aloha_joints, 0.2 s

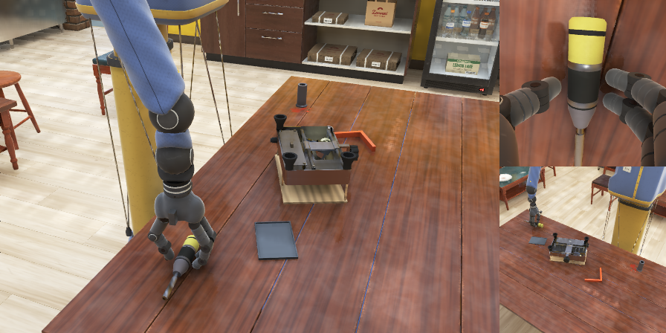R joints -64 108 -2 94 -23 5 99, 427 -786 32, 0 3 -100, 99 15 0, 49, tips 0 -36 176, 15 35 178, -15 36 179. Torso joints 894. Base. Camera 874 -1565 757, -30 82 -48, 94 35 1
[-1.113, 1.885, -0.031, 1.640, -0.397, 0.087, 1.736, 0.32, 0.000, -0.036, 0.176, 0.015, 0.035, 0.178, -0.015, 0.036, 0.179, 0.894, 0.000, 0.000, 0.000]

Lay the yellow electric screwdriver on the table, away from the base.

[-1.108, 1.884, -0.035, 1.641, -0.399, 0.087, 1.735, 0.33, 0.000, -0.037, 0.176, 0.015, 0.035, 0.178, -0.015, 0.036, 0.179, 0.894, 0.000, 0.000, 0.000]
